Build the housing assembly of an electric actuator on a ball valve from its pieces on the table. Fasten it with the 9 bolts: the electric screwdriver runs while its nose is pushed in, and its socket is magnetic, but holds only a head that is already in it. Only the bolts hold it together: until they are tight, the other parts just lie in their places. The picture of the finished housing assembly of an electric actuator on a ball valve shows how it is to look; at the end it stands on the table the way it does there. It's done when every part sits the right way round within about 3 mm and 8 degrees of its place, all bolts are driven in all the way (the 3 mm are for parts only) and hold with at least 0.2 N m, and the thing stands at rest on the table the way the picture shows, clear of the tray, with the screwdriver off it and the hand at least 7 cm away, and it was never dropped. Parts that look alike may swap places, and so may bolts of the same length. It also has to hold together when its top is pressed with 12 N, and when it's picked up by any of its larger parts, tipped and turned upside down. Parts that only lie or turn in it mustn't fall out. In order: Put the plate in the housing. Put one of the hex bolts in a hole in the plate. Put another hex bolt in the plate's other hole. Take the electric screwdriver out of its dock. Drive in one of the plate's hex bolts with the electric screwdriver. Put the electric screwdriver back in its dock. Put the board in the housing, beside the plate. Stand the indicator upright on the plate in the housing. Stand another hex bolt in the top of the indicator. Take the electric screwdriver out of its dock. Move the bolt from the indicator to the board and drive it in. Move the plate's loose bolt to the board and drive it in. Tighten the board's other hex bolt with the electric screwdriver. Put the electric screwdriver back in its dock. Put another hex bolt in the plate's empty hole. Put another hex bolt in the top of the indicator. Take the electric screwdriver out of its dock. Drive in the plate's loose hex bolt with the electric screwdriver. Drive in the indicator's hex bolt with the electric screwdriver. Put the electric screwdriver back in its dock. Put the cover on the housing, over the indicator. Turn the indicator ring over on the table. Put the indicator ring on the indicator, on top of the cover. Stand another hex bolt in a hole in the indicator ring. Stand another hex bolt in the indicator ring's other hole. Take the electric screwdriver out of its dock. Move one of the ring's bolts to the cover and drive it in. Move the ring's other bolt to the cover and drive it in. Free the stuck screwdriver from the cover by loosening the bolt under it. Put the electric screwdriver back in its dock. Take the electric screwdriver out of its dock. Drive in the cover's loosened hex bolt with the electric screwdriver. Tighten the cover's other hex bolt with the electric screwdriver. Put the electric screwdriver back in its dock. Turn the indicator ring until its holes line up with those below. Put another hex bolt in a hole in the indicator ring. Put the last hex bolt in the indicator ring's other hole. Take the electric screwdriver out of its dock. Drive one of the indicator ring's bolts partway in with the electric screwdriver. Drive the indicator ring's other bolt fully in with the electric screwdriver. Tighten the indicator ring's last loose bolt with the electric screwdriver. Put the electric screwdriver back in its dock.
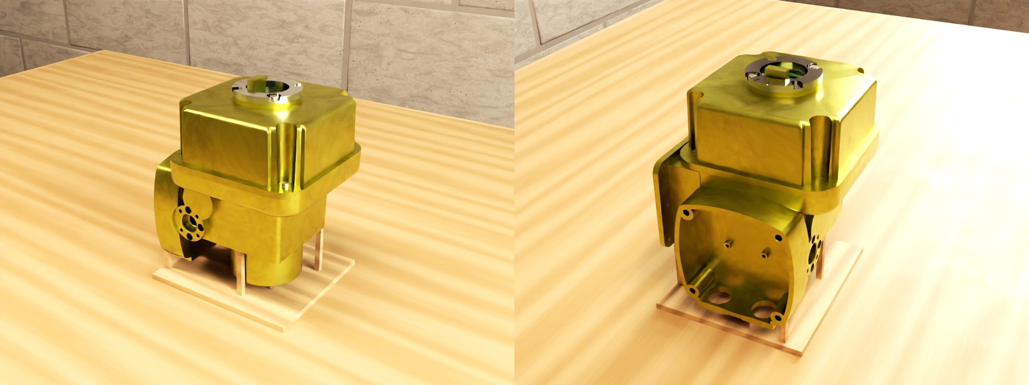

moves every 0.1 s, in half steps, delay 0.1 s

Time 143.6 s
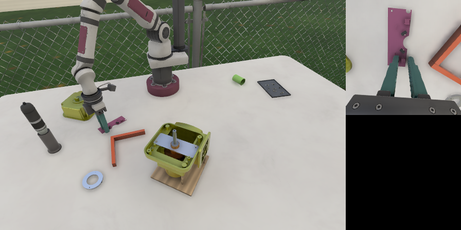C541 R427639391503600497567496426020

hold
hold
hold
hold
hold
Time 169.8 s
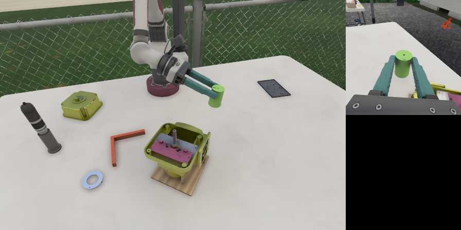C541 R526580362581535454451498413035

R423482426495572491500
R422486431494570494500
R420488441495568496500
R423494451496564497500
R428500459499556498500
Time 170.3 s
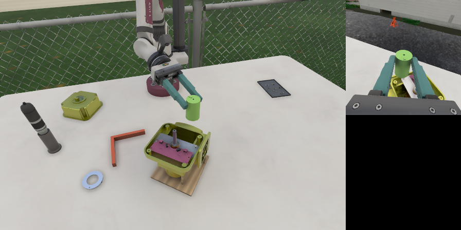C541 R506576345543528414411499455035

R443508470500546500500
R459514479500534500500
R475516488500520500500
R488514495500510500500
R496510497
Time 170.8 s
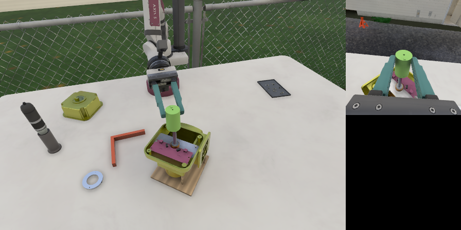C541 R497579341520528406402500479035

hold
hold
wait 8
R500502500
R501504502
R502510504498502501500
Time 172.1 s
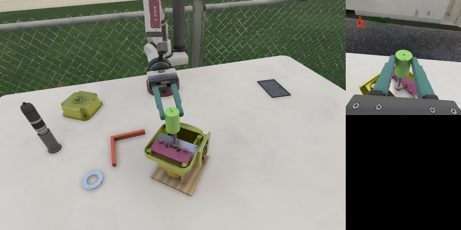C541 R497580341519528406402500480035

R503516505498504501500
R503522505500504500500
R502528504500504500500
R501534502
R503534501
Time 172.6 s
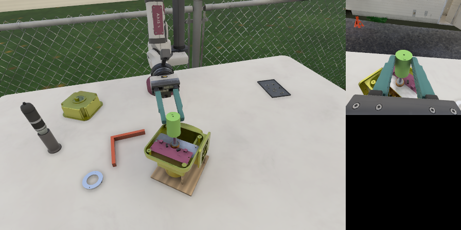C541 R497586341516527405401499483035

R503532501
R501528502
R500520500
R500514500
hold
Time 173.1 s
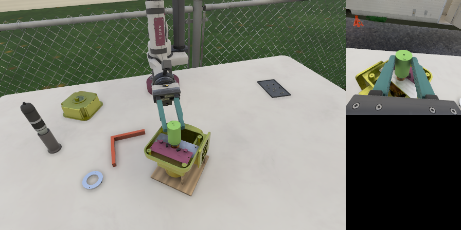C541 R498593342516527405401499483035

hold
hold
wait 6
R502502499500502500500
R502504499
R502504499
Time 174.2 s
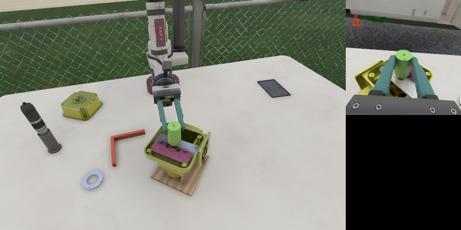C541 R498593341515527405401499484035

R499504498
R499504498
hold
R502502499
R501502502
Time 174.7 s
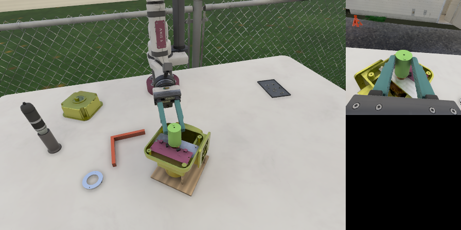C541 R498594341515527405401499484035

R499502503
R496502502
hold
R497500499
R499502498
hold
